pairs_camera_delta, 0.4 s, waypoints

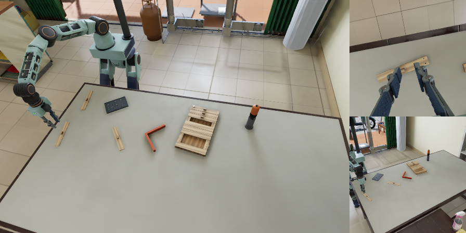R -719 35 1221, 5 59 81, 17 -80 58, 34. Base. Camera 1025, -8 -60 -80

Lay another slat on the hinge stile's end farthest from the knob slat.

position x=+16 y=+27 z=-2 rotation rx=-1.2 ry=-3.2 rz=-5.3 | base forward=+0 left=+0 turn_left=+0.0
